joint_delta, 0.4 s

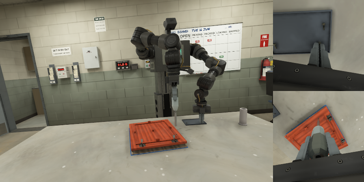R joints 101 22 -121 73 -66 18 79, 625 -257 264, 0 0 -100, 89 -46 0, 34. L joints 62 -1 -100 62 -68 -20 122, 480 21 17, 0 0 -100, 49 87 0, 2. Torso joints 847. Base. Camera 1255 -586 428, -97 18 -16, 20 98 -9

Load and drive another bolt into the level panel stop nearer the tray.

R502501501504499499501490 L531530502589504504459502 B500500500
